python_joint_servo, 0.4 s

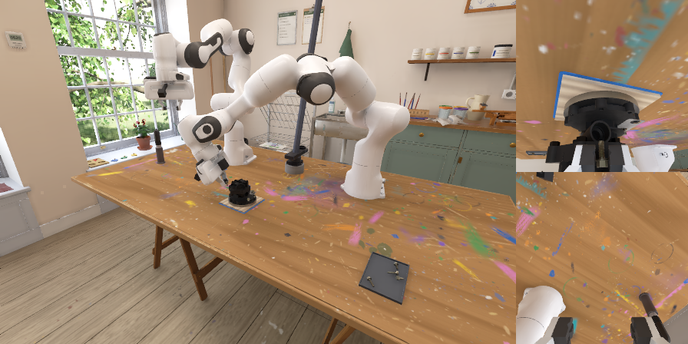R joints 14 -34 -17 147 -10 66 -32, 432 -397 1111, 0 0 -100, 58 -82 0, 47. L joints 27 52 33 84 -31 85 -183, 451 -96 842, -20 48 -85, -95 -32 4, 11. Camera 1137 532 1252, -77 -52 -37, -56 83 0
right.servo_j([0.242, -0.585, -0.305, 2.563, -0.181, 1.146, -0.553])
right.gripper.move(0.047)
left.servo_j([0.471, 0.906, 0.577, 1.462, -0.544, 1.487, -3.193])
left.gripper.move(0.011)

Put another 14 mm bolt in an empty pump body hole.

left.servo_j([0.452, 0.919, 0.570, 1.522, -0.563, 1.418, -3.185])
left.gripper.move(0.000)
